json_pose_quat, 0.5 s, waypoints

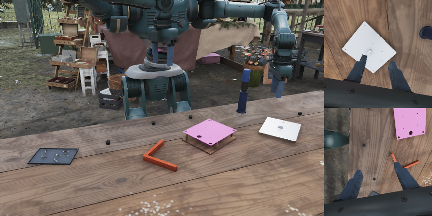R 331 -95 307, 0 0 -100, 91 41 0, 67. L 450 363 166, 0 1 -100, -93 36 0, 47. Base. Camera 1267 -440 557, -86 31 -41, 34 94 0
{"right": {"position": [0.331, -0.095, 0.307], "rotation": [0.002, 0.544, 0.839, 0.000], "gripper": 0.067}, "left": {"position": [0.450, 0.363, 0.166], "rotation": [0.003, -0.564, 0.826, 0.002], "gripper": 0.047}, "base": [0.000, 0.000, 0.000]}

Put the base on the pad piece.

{"right": {"position": [0.304, -0.100, 0.229], "rotation": [-0.001, 0.714, 0.700, -0.001], "gripper": 0.057}, "left": {"position": [0.480, 0.382, 0.108], "rotation": [0.000, -0.376, 0.927, 0.003], "gripper": 0.031}}
